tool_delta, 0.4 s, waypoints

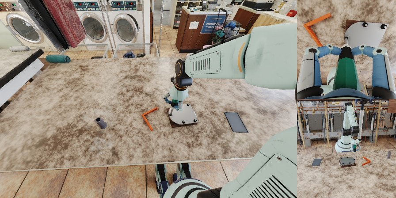R 151 478 336, 0 100 2, 95 1 -31, 29, tips 0 -22 132, 18 11 133, -21 12 132. Base. Camera 639, 0 78 62, 100 0 0

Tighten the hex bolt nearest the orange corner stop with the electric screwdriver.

R499499509500499500486t500517488i474487478m524487481 B500500500
